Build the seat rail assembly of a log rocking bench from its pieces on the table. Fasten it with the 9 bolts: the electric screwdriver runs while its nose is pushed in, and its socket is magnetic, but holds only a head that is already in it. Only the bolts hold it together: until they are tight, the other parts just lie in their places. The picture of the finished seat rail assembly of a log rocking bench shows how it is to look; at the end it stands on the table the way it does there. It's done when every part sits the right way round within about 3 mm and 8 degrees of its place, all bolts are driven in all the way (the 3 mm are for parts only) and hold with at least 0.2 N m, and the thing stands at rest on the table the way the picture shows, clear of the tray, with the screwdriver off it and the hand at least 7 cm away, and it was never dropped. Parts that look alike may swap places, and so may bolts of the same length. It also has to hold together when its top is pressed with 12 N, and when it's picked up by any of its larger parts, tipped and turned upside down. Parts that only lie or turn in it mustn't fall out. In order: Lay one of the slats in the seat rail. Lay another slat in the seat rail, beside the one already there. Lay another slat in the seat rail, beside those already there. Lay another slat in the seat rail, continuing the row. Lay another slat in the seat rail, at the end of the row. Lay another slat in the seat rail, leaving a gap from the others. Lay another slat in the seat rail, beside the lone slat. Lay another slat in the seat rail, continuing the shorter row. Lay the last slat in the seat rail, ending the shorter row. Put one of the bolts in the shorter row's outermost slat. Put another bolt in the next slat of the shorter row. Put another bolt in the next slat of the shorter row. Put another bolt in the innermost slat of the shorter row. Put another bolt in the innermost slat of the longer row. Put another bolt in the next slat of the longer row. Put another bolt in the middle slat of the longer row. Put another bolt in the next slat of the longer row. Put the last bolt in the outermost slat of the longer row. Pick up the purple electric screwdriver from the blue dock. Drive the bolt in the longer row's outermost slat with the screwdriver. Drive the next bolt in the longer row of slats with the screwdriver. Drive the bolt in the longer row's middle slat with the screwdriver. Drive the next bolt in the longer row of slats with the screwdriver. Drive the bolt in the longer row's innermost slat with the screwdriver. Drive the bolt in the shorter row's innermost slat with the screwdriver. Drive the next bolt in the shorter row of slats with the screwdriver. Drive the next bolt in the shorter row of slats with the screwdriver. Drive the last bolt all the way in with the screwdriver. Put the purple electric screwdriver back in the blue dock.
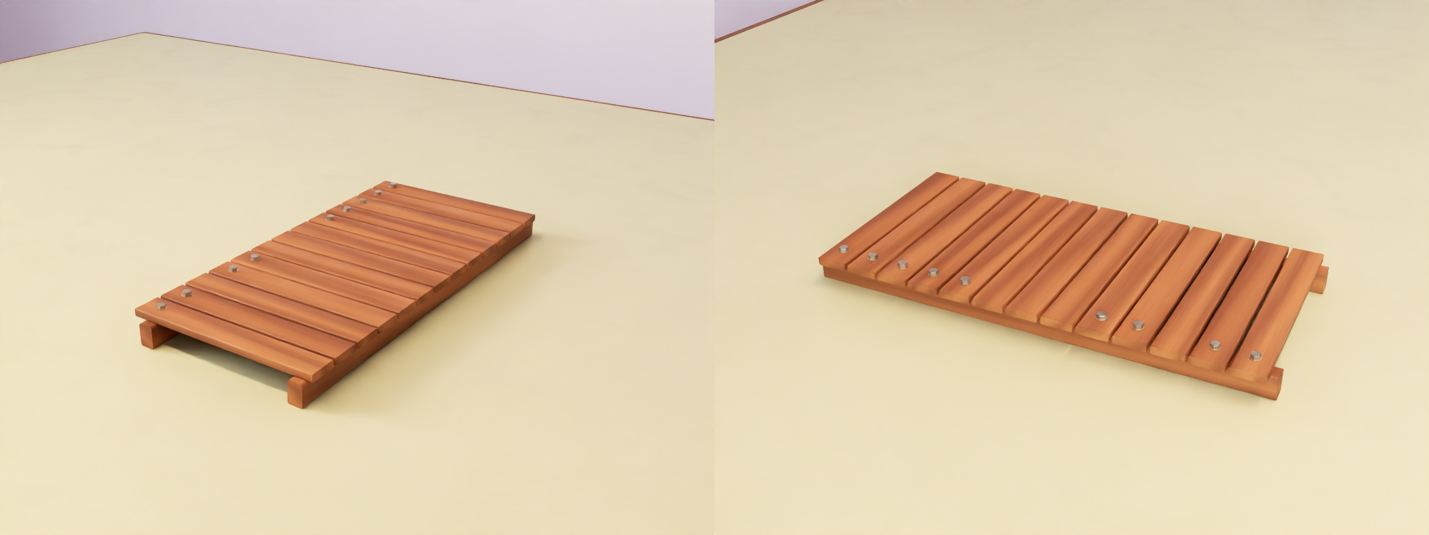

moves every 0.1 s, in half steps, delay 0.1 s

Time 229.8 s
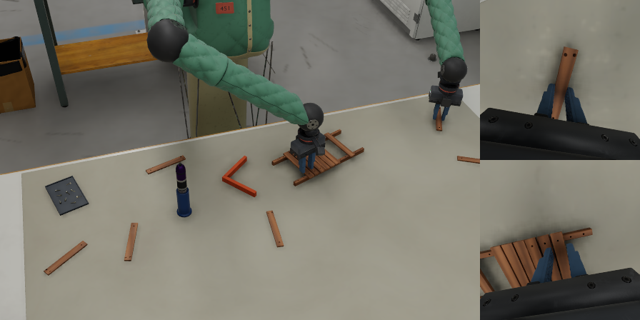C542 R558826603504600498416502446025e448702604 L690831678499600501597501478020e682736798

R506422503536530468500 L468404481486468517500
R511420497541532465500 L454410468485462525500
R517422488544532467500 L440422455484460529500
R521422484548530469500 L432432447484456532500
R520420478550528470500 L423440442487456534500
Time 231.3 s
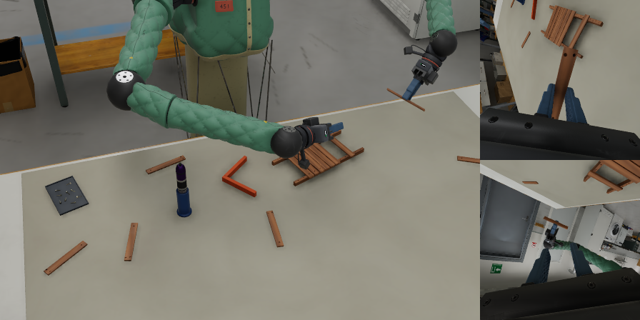C542 R574765586574520564436549559036e417745603 L638781638445568452539572558020e683738791

R545476528529500492500 L413434438505472554500
R528488526 L415436442506476552500
R512498517 L416442446507480551500
R502496507 L416442446507482551500
Re517502499 L418442445509484552500
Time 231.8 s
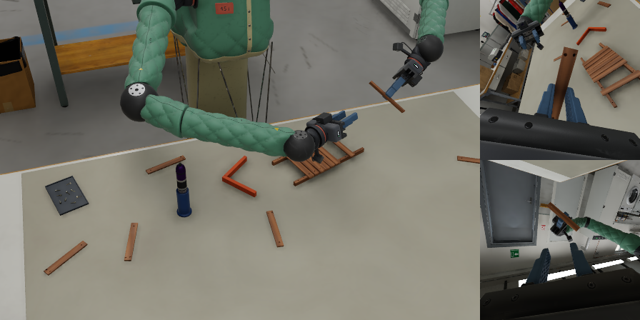C542 R584759591575500566439538570036e424754603 L616766623431542441490575566020e684747778

L423446445509486552500
L420448442509488555500e489552418
L423454442509492552500
L430462446509494546500
L440472455507496537500
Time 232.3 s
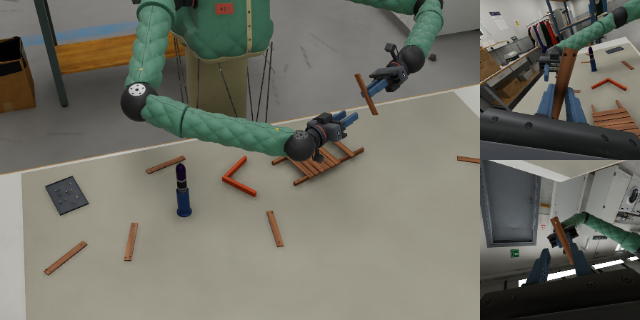C542 R584759591575500566439538570036e424754603 L595753607425513435450553569020e682758760

L454482465504498525500
L468490478502500513500
L483496492500500506500
hold
hold
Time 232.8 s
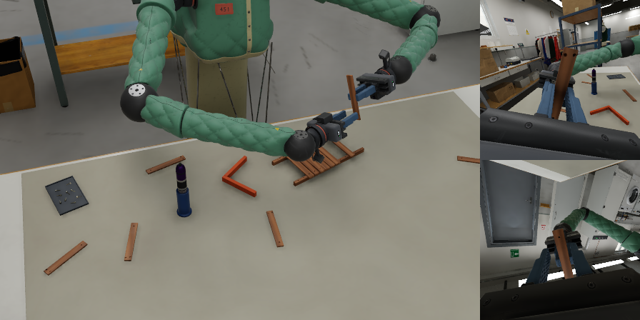C542 R584759591575500566439538570036e424754603 L585749598425500434439538570020e678767749

hold
hold
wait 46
R499498504
R507498512
R518500522
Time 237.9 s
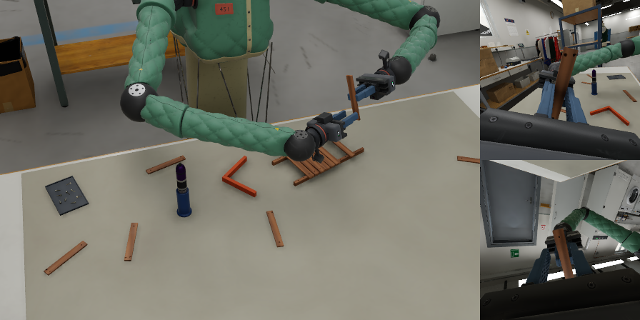C542 R584759591576500566439538570036e424754603 L585749598425499434439538570020e678767749

R521498525501500499500
R516496521
R509496511
hold
hold
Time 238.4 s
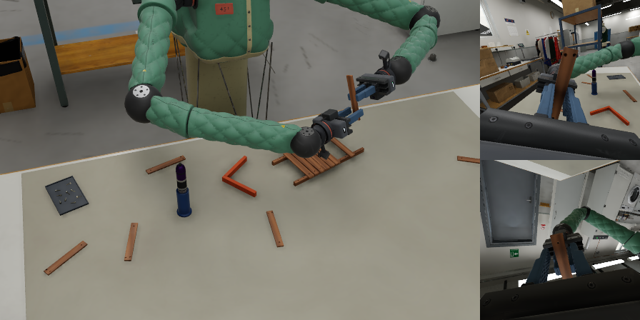C542 R589760596575499566439538570036e428755603 L585749598425499434439538570020e678767749

R496496502500500500480
hold
hold
hold
hold
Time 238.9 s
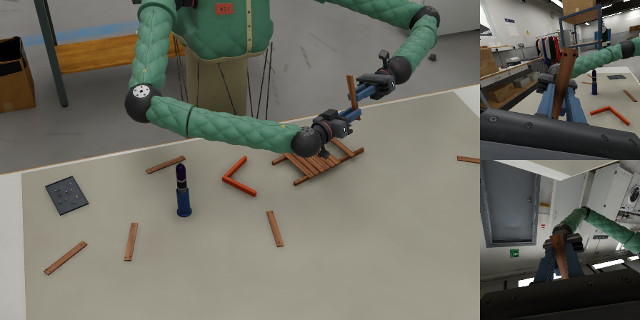C542 R589760596575499566439538570020e428755603 L585749598425499434439538569020e678767749

hold
hold
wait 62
L496496502501500499516
hold
L497496503500500500500
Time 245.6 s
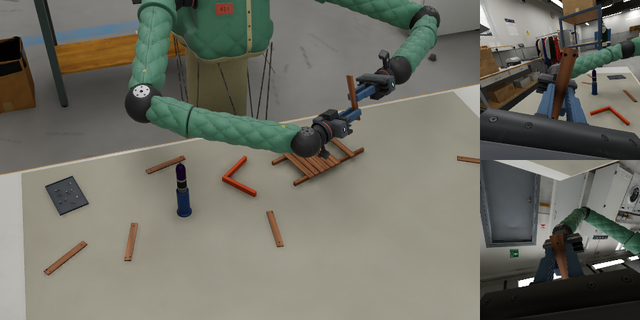C542 R589760596575499566439538570020e428755603 L585749598425500434439538569023e678767748

L499496501
R494498500 L500496503
R480500489493500502500 L516498515501500496500
R461504477486500503500 L536500529504500493500
R447520481468498508500 L559512536507500484500
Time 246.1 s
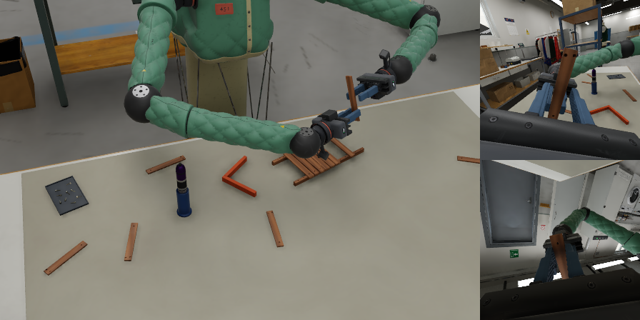C542 R587760594576501566439539569020e426754603 L587750599425501434439538570036e679766750

R440542491449498513500e467438494 L578526537510502471500
R443554502440494515500 L593536529513502466500
R449560513440490518500 L594542520516502466500
R455568518440488520500 L598548512516504466500
R455568518440486520500 L599546508514504464500e506476500
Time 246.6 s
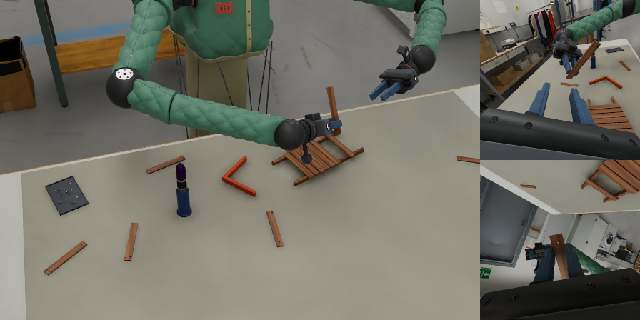C542 R574772593571537560432557545020e415739602 L608758607427525436450545574036e683753764

R457568520441482522500 L598550509514504464500
R457564523443478523500e517422499 L597548514517506464500
R457560523444476524500 L597548514517506464500
R457564523446474526500 L597548514516506466500
R460568520449472529500 L595550512516508466500
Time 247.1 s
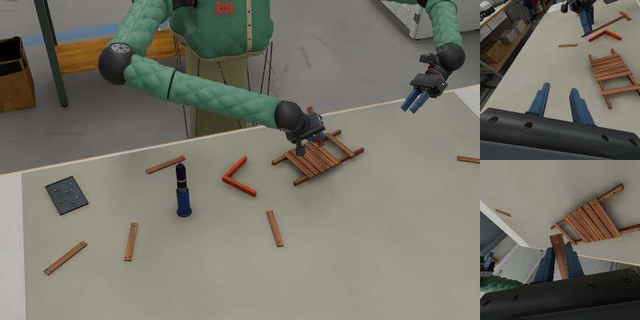C542 R563790598551576540417555501020e414717603 L635771610437555445469547583036e684746766

R461564515452470531500 L596546508519508465500
R464564513454468534500 L596548508519508465500
R468566511457468534500 L597548511517510467500
R473568508461470532500 L600548514517510467500
R479566502468474531500e601480507 L598546515519510468500
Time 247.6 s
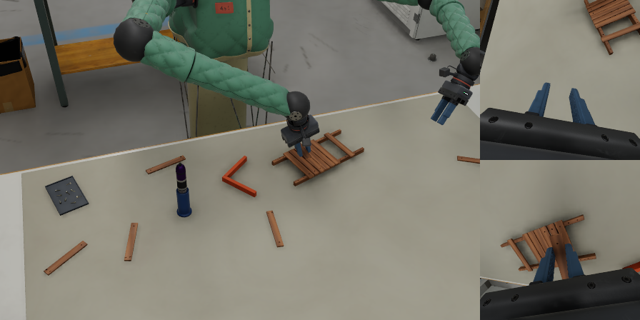C542 R553809602518598511412521458020e429700604 L662786613454580461489539591036e684746762

R486558500480482522500 L598544515520510467500
R496544502 L597542517520512467500e494502451
R497524503 L595544512520512467500
R496506502 L589546510520512470500
L585560511522512468500
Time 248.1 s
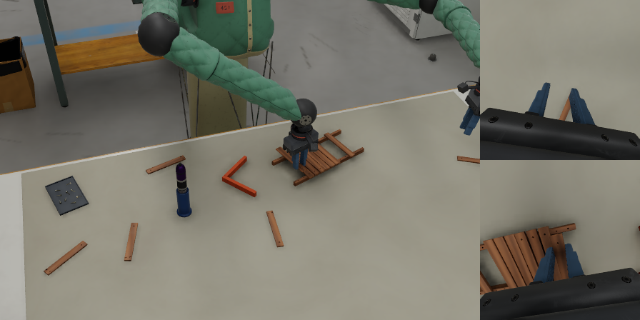C542 R551823602502600497417500445020e443697605 L690799616476595480508523597036e683746754

L575568510522512471500
L554572510519510474500
L527572506513508480500e488520451
L510560504509506487500
L500542500
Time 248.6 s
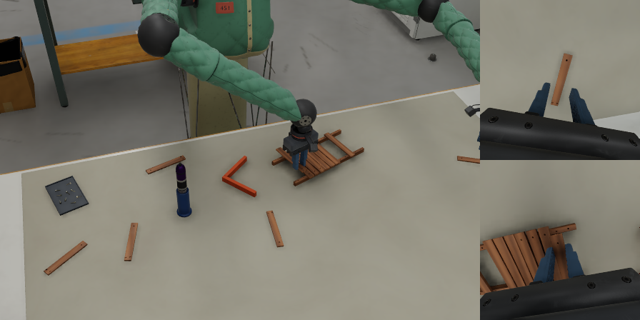C542 R551823602502600497417500445020e443698605 L707818619497600499520502598036e681749744

L497520500
R497498503 L499504501
hold
hold
hold
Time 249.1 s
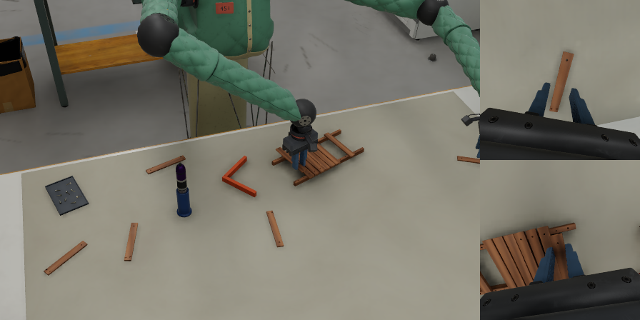C542 R551823602502600497417500445020e443698605 L708824619500600501522499598036e681751742

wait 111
R500500500 L499500501
R505512491 L506516503
R509522487 L511532502
R507520490 L511538502
R501514496 L504534501
